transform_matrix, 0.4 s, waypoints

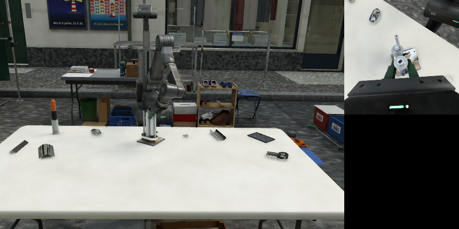R 527 -91 929, -49 -30 -82, -52 86 0, 29. Base. Camera 2263 -449 1518, -92 25 -31, 26 97 2
matrix: -0.699 -0.516 -0.495 0.527 -0.423 0.856 -0.296 -0.091 0.577 0.003 -0.817 0.929; gripper: 0.029
base: 0.000 0.000 0.000

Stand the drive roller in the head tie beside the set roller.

matrix: -0.692 -0.516 -0.505 0.528 -0.420 0.856 -0.300 -0.092 0.587 0.004 -0.809 0.926; gripper: 0.000
